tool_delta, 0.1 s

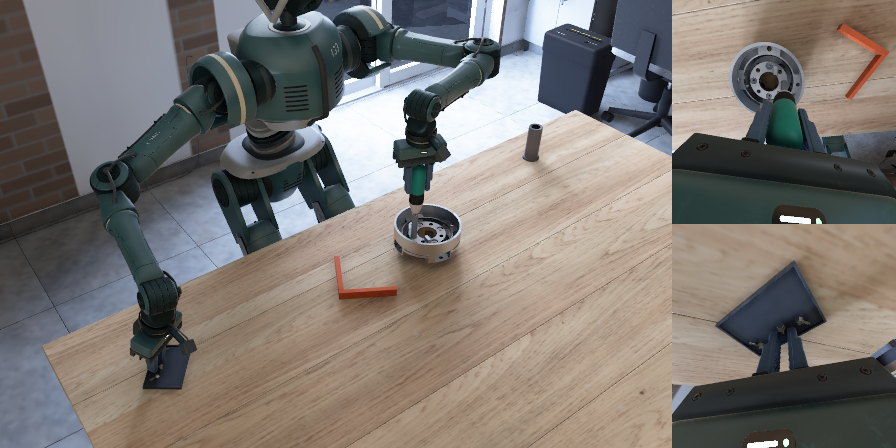R -388 1113 984, -21 97 9, -40 0 -92, 12. L 171 940 1353, 0 100 1, -97 0 -26, 34. Base. Camera 1130, -1 61 79, 100 2 0

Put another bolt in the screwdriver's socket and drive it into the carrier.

R500500501500500500488 L500499507500500500481
